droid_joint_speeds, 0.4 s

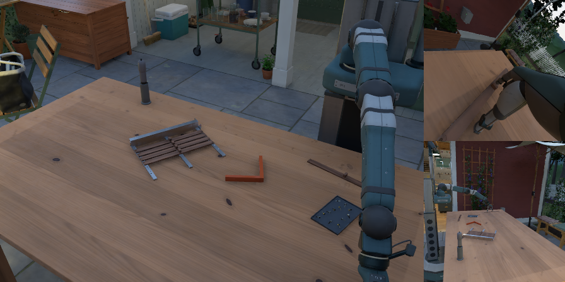R joints -19 93 28 21 0, 791 267 23, 2 1 -100, 95 32 2, 71, tips 15 -12 123, 15 104 124, 7 44 74. Torso joints 711. Base. Camera 1423 237 880, -71 -44 -55, -52 85 -1

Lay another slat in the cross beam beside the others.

[0.00, 0.03, -0.04, 0.01, 0.00, 0.26, 0.000, 0.000, 0.000, 0.000, 0.000, 0.000, 0.000, 0.000, 0.000, 0.000, 0.000, 0.000, 0.000]
